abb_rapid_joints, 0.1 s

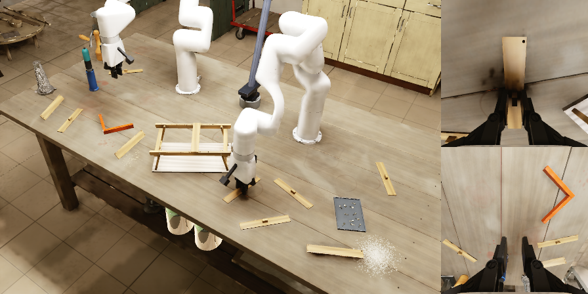R joints 20 -31 -42 143 -23 63 -101, 370 -480 200, 0 0 -100, 100 7 0, 24. L joints 37 18 -28 134 16 31 -15, 498 267 30, 0 0 -100, -21 -98 0, 20. Camera 1419 793 1126, -63 -42 -65, -56 83 0
T_ROB_R: MoveAbsJ [20.3,-30.9,-41.8,143.1,-22.9,62.8,-100.5], vmax, fine, tool0;
T_ROB_R: g_MoveTo 24.1;
T_ROB_L: MoveAbsJ [36.9,18.1,-27.7,134.0,16.0,31.0,-15.3], vmax, fine, tool0;
T_ROB_L: g_MoveTo 20.3;

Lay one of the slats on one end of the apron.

T_ROB_L: g_MoveTo 0.3;
